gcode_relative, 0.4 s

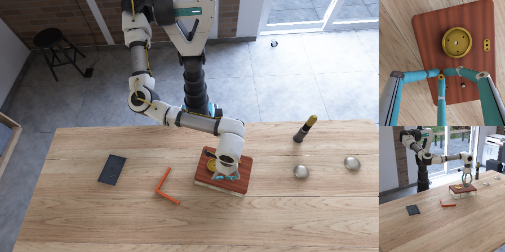R 594 135 864, -1 0 -100, -53 85 0, 8, tips 0 -12 199, 9 5 198, -8 4 198. Base. Camera 880 70 1808, -49 -8 -86, -2 100 -9

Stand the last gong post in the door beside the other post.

G91 G1 X7.2 Y30.5 Z-3.6 A0.0 B0.0 C0.0 S0.0
